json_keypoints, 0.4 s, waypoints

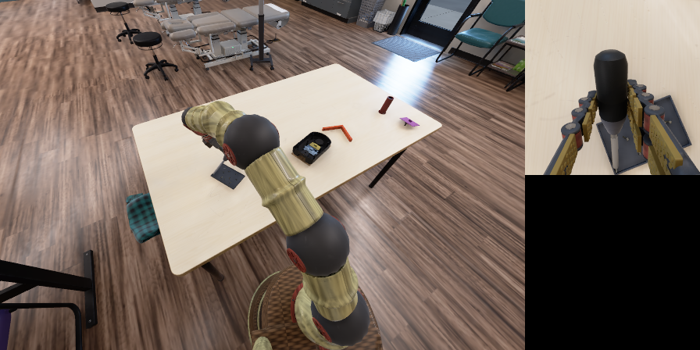R 711 256 97, 21 -36 -91, -86 -50 0, 36. Base. Camera 52 186 793, 58 -8 -81, -13 -99 0
{"arm": {"points": [686.1, 300.0, 206.4, 735.5, 270.4, 97.4, 687.4, 242.5, 97.4]}, "base": [0.0, 0.0, 0.000]}

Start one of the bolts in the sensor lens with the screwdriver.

{"arm": {"points": [696.5, 279.9, 199.9, 724.5, 251.8, 86.2, 707.2, 241.8, 86.1]}, "base": [-0.3, 0.5, 0.000]}
